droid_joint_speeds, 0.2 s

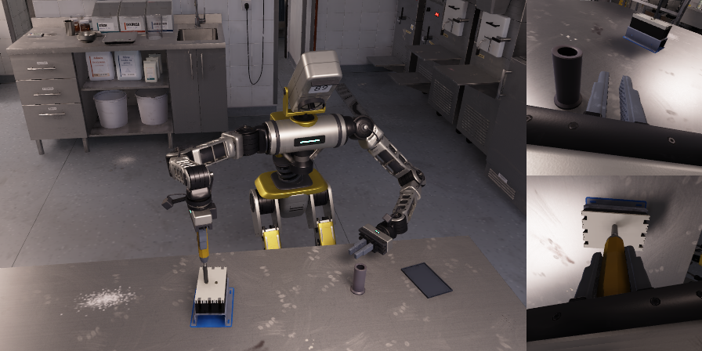R joints 97 61 -77 69 -94 109 95, 485 -455 1013, 1 0 -100, -100 -4 -1, 28. L joints 25 43 -47 102 -58 28 -77, 458 44 848, 36 -92 -15, -93 -36 0, 15. Torso joints 347. Base. Camera 1625 -582 1864, -84 23 -49, 26 97 0

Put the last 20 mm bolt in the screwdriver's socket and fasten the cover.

[-0.05, 0.02, -0.01, 0.02, 0.00, -0.05, 0.01, 1.00, 0.01, 0.00, 0.00, 0.00, 0.00, 0.00, 0.00, 0.86, 0.000, 0.000, 0.000, 0.00]
